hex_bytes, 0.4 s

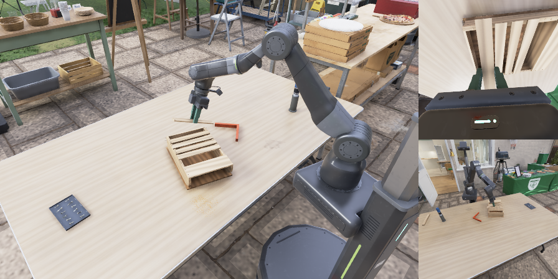R -71 715 1090, -26 94 -21, 41 -9 -91, 27. Base. Camera 1645, 0 61 79, 100 0 0

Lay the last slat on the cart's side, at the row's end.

74B696A1D7C7B5C80FFFB800800800
